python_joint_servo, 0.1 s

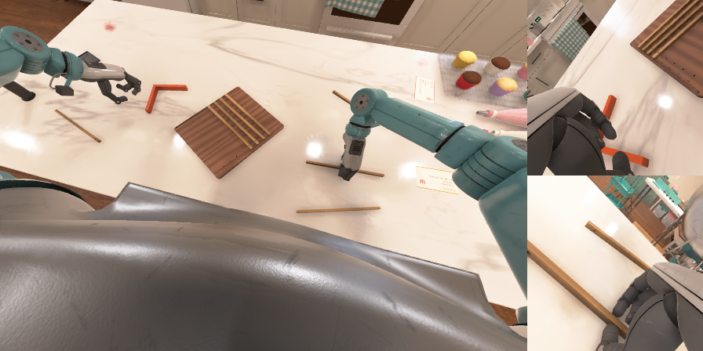R joints 72 23 -90 66 96 -99 -139, 429 -185 -3, 0 0 -100, -100 -5 0, 5, tips 18 32 107, 18 61 108, 6 43 74. L joints 54 82 -64 70 124 -47 -60, 465 559 91, 0 0 -100, -87 49 0, 9, tips 17 -29 106, 18 -64 107, 7 -43 74. Torso joints 280. Base. Head 15 69. Camera 133 14 548, 35 9 -93, 25 -97 0
right.servo_j([1.259, 0.406, -1.565, 1.154, 1.672, -1.732, -2.424])
right.gripper.move(0.005)
right.move_thumb(0.018, 0.032, 0.107)
right.move_index(0.018, 0.061, 0.108)
right.move_middle(0.006, 0.043, 0.074)
left.servo_j([0.946, 1.422, -1.120, 1.220, 2.167, -0.821, -1.055])
left.gripper.move(0.009)
left.move_thumb(0.017, -0.029, 0.106)
left.move_index(0.018, -0.064, 0.107)
left.move_middle(0.007, -0.043, 0.074)
torso.move(0.280)
base.move(0.000, 0.000, 0.000)
head.move(0.254, 1.200)

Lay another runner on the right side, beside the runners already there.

right.gripper.move(0.000)
right.move_thumb(0.018, 0.036, 0.106)
right.move_index(0.019, 0.056, 0.108)
right.move_middle(0.006, 0.044, 0.075)
left.gripper.move(0.010)
left.move_index(0.018, -0.064, 0.108)
